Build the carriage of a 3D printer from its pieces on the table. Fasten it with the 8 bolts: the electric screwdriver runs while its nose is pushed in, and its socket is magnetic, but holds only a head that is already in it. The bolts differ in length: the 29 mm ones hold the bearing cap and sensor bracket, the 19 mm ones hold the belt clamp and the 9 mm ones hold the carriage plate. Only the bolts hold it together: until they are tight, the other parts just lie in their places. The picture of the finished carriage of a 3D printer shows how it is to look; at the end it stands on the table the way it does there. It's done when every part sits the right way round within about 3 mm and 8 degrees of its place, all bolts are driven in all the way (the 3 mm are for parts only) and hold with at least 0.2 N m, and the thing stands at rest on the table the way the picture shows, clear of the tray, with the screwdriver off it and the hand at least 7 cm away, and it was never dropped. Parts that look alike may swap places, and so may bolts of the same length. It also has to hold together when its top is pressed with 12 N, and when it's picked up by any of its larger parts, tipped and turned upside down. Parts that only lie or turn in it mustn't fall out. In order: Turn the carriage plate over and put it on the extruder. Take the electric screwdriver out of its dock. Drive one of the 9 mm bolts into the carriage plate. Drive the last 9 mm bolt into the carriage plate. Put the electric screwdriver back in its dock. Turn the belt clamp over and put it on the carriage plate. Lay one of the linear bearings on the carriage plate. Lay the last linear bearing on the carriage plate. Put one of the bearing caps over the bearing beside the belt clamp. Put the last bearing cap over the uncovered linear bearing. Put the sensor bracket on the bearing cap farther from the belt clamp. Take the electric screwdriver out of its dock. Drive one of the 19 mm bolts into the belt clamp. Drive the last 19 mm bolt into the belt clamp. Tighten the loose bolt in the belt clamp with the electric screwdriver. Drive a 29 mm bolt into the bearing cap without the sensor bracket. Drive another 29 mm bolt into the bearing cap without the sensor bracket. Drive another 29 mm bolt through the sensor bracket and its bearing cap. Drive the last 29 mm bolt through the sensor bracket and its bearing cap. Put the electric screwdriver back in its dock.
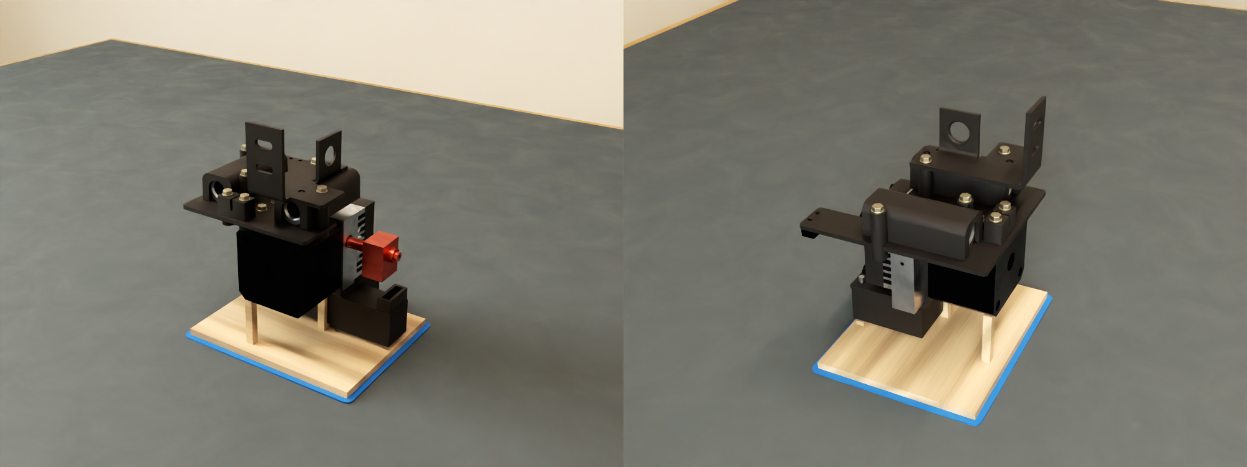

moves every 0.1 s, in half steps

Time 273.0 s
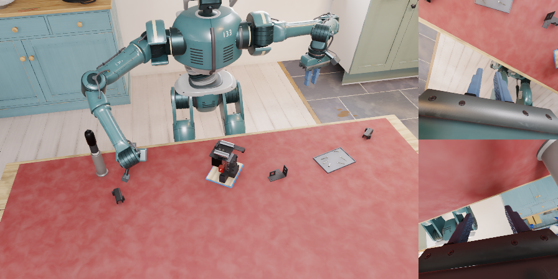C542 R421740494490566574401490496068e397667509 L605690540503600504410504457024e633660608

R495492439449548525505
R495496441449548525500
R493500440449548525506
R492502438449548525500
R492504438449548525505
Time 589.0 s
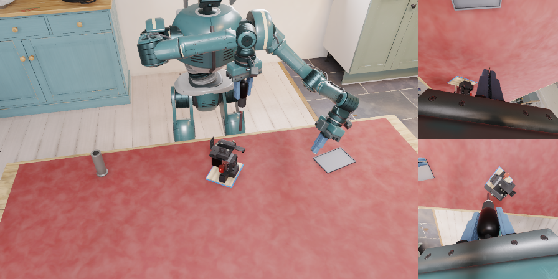C542 R529671492503600500413502451034e456630497 L600726481448581473523484404003e616704565

R553508548500496500500 L385492533486472565500
R552514545 L392496539488474561500
R551520543 L398504545488476555500
R549524542501498498500 L404510552489478551500
R548532540 L411516556491480545500
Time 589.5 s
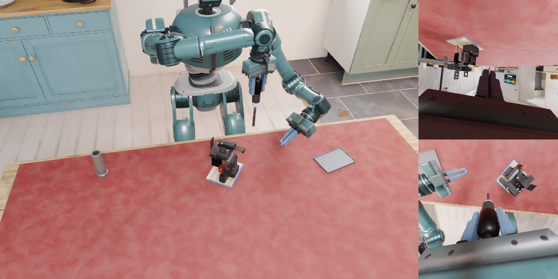C542 R543677504503600500414503449034e470631500 L572728494424542451551493415003e600723589

R543538536500498500500 L419522559491482539500
R530540525 L427528564493486532500
R516540514 L435534567494490523500
R507534504 L451534557497494514500e432502570
R502524501 L468530544
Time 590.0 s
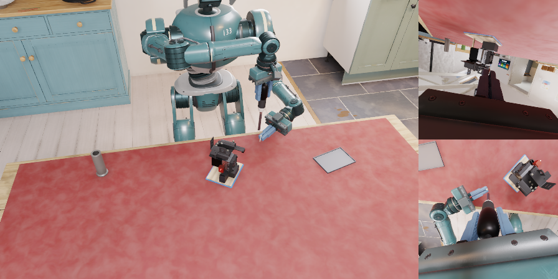C542 R549687509503600500414503449034e477636502 L555737510422522441561502421003e577728613

R500512500 L483518524499500502500
hold
hold
hold
R500498500
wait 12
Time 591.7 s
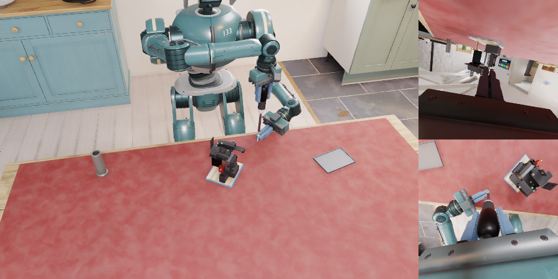C542 R549688509503600500414503449034e477637501 L554738512422522441561502421003e574728616

R500504500
R499514502
R499520502e499504497
R500520500
R500518500
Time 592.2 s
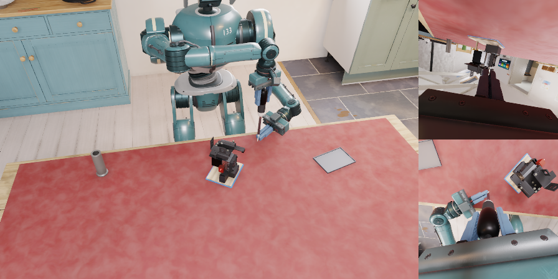C542 R549693509503600500414503449034e477638501 L554738512422522441561502421003e574727616

R499514502
R498508499 L500498500
R498506499
R500508500 L500498500
R500508500
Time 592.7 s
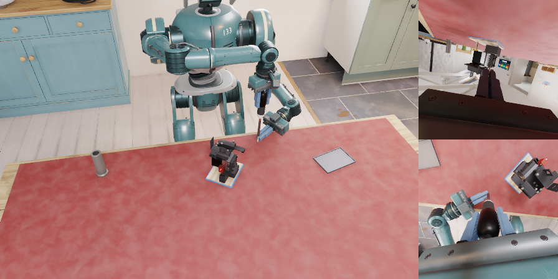C542 R549695509503600500414503449034e476639500 L554739512422522441561502421003e574727616

R500508500 L500496500496500505500
L498494499487500514500
L498494499480500523500
L497494497478500526500
R500506500 L497494497482500521500
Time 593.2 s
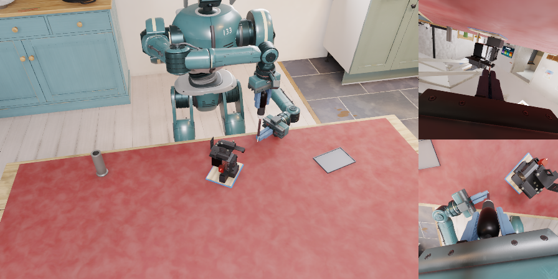C542 R549695509503600500414503449034e476640500 L553739511421502439561502421003e569729615

R499508502
R499510502 L500496500497500503500
R500510500
R500508500
hold
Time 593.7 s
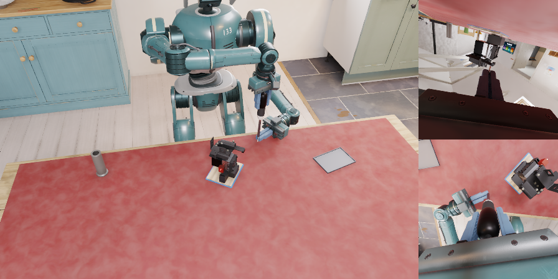C542 R549696509503600500414503449034e477640500 L553739511420499440560501420003e568729615

hold
L500496500499500502509
R500504500
R499498502
R499494502
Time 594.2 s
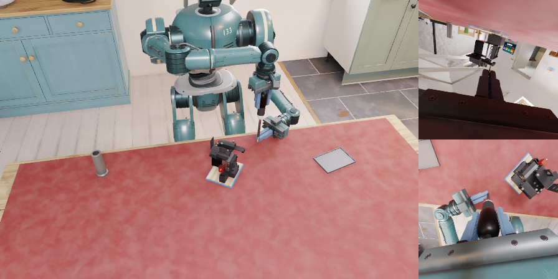C542 R549695509503600500414502449034e477640500 L553739511420499440560501420003e568729614

hold
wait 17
R500498500
R500496500 L500500500500500500514
L500500500500500500508
R499496502
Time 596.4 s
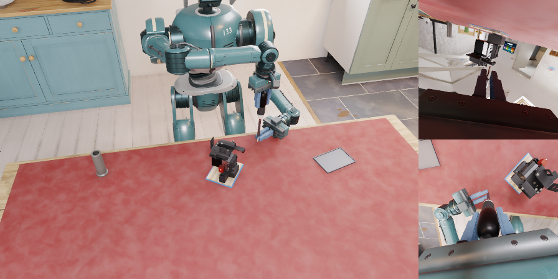C542 R549695509503600500414503449034e477640500 L553739511420498440560501420011e568729614

hold
hold
hold
hold
R499486497 L508500507
R499466497 L521500518
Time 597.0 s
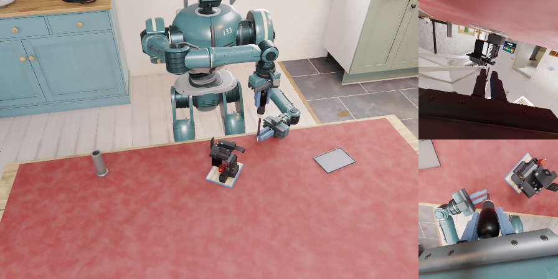C542 R549693509503600500414503449034e476639501 L554739512420499440560501420011e568729615

R487444489 L531498527501500498500
R469426479 L535494533502502494500
R450422468 L537478534506508481500
R440426460 L536460531512514464500
R435436455 L529446527516518453500e595466511
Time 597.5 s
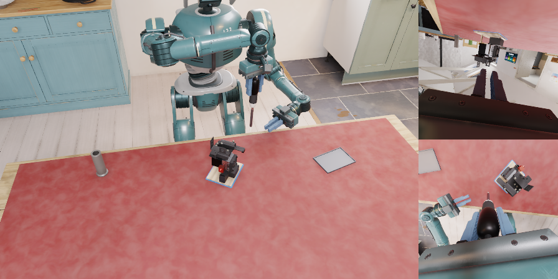C542 R538674501503600500414503449034e467631499 L564732520418518446554496416011e579724621

R430442451 L520440522520520448500
R424448449e434478496 L515436518521520444500
R423454448e431468504 L514438513519520443500
R419462445e428470505 L513436511519522443500
R418468442 L513436511519522445500
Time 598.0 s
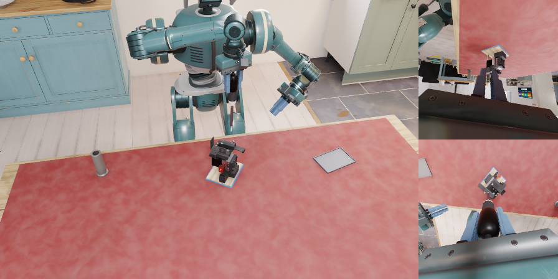C542 R517662487503600500414503449034e448625499 L569713524432567469532489406011e610710611

R430484451 L514444509517518451500
R448504465502500501500 L512456508514514460500
R464516475 L512462508512514466500e562402437
R471520480 L510466508510512470500
R481522487 L512468508510510472500e533418448
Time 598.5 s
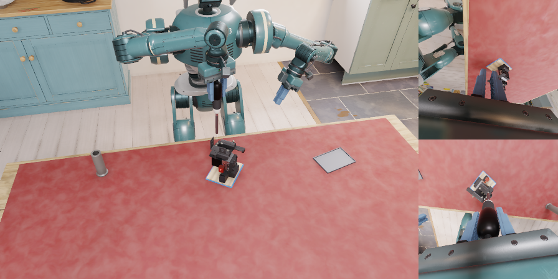C542 R505665478503600501414503449034e437628498 L572700526458590486516492402011e631684592

R491522495e488506498 L512470508512510472500
R498522499 L512470508511510474500
R499522502 L511470506508510475500e486514423
R499528502 L516472510510512472500
R499530502 L521472513511512468500e494480437
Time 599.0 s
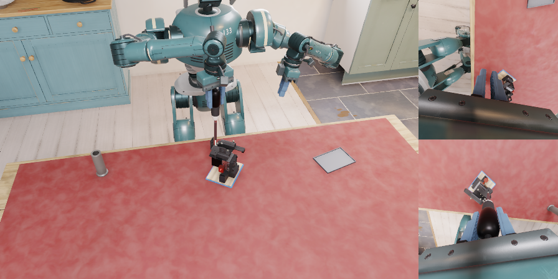C542 R504672478503600501414503449034e435630497 L575692528482598499505500400011e631680573

R498532499 L524476517511512468500e507444462
R500534500 L525488521508508475500e513442498
R500532500 L523500520505506487500e513460524
R501518503 L514506513502502494500
R499506502
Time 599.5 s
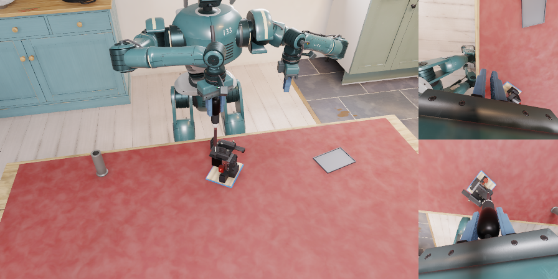C542 R504679478503600501414503449034e434634496 L580690532498600504500504400011e633669572

L500500500500500500500
hold
hold
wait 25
R501502498
R501506498
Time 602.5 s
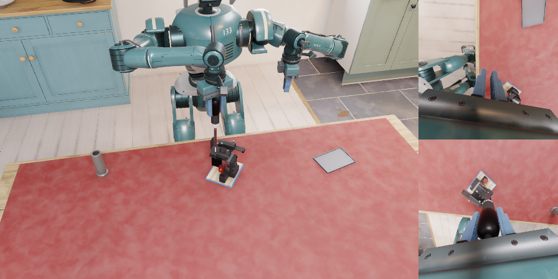C542 R504680478503600501414503449034e434634496 L580690532498600504500504400011e633669572

R500506500
R500502500
R500502500
R500502500
R500504500
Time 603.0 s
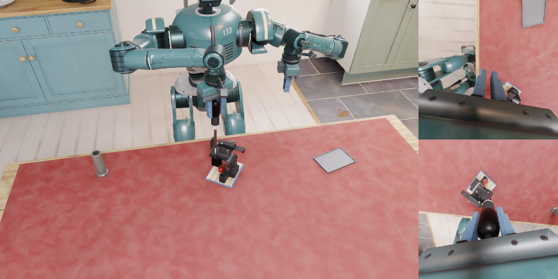C542 R504681478503600501414503449034e434635496 L580690532498600504500504400011e633669572

hold
R499502502
R499504502
R502506501
R502508501
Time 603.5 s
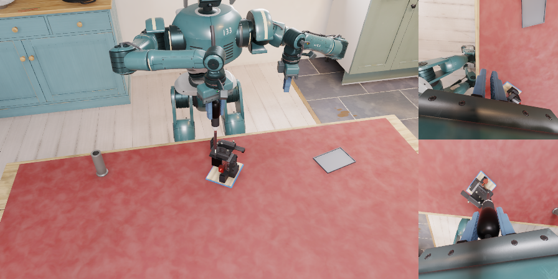C542 R504683478503600501414503449034e433636495 L580690532498600504500504400011e633669572

R500510500
R500510500
R500508500
R500508500
R499506502
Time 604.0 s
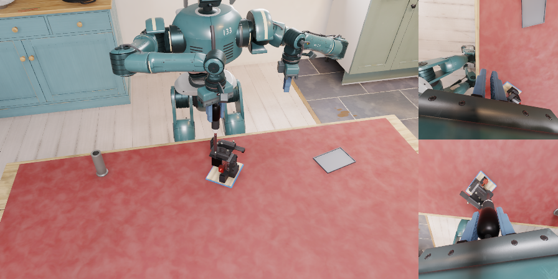C542 R504686478503600501414503449034e433637495 L580690532498600504500504400011e633669572

R499504502
R500502500
R500504500
R500498500
hold
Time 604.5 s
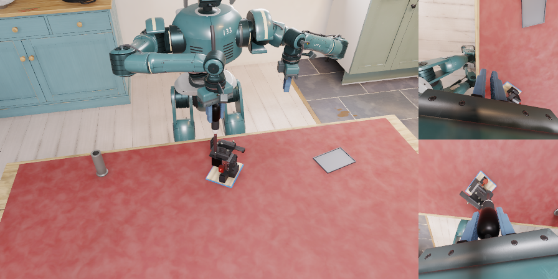C542 R504686478503600501414503449034e433637495 L580690532498600504500504400011e633669572

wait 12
R500502500
R500506500
R500510500
R500512500
hold
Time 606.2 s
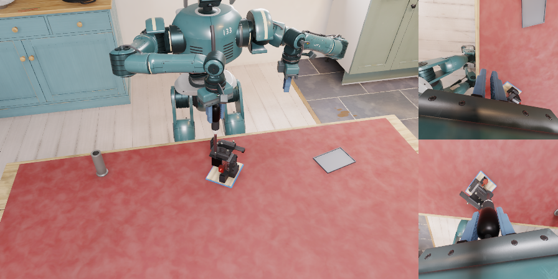C542 R504687478503600501414503449034e433638495 L580690532498600504500504400011e633669572

hold
R500508500
R500510500
hold
hold
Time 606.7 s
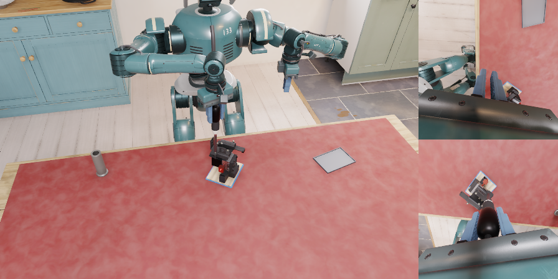C542 R504687478503600501414503449034e433638495 L580690532498600504500504400011e633669572

hold
R500510500
hold
hold
R500510500
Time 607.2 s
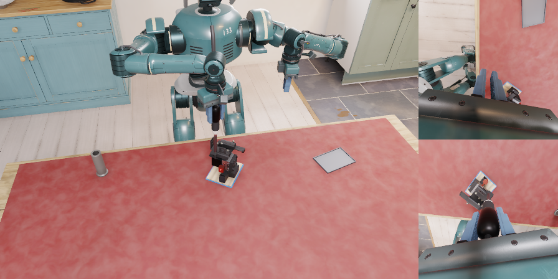C542 R504687478503600501414503449034e433638495 L580690532498600504500504400011e633669572

hold
hold
R500510500
hold
R500510500500502500500
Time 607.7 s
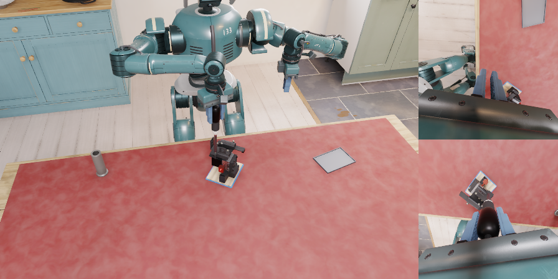C542 R504687478503600500414503449034e433638495 L580690532498600504500504400011e633669572

hold
hold
R500510500
hold
hold
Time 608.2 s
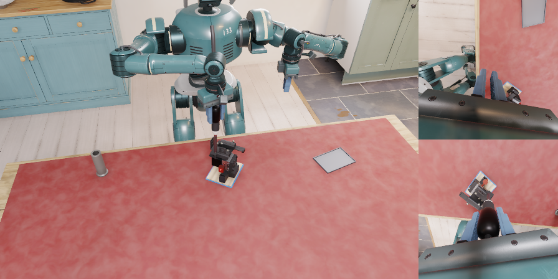C542 R504688478503600500414503450034e433638495 L580690532498600504500504400011e633669572

hold
R500510500502502501500
hold
hold
R498510499
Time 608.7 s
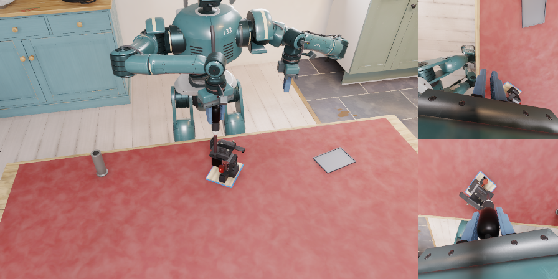C542 R504688478503600500413503451034e433638495 L580690532498600504500504400011e633669572

hold
hold
R500510500500502500500
hold
R500510500
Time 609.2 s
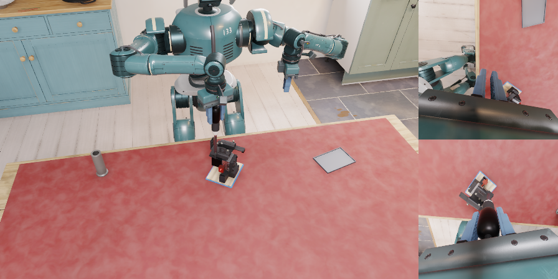C542 R504688478503600500413503451034e433638495 L580690532498600504500504400011e633669572

hold
hold
R500510500
hold
R500510500500502500500
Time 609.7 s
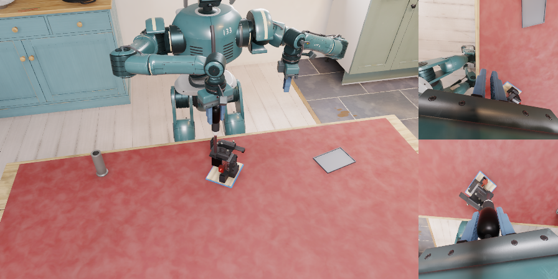C542 R504688478503600500413503451034e433638495 L580690532498600504500504400011e633669572

hold
R500510500
hold
hold
R498510499
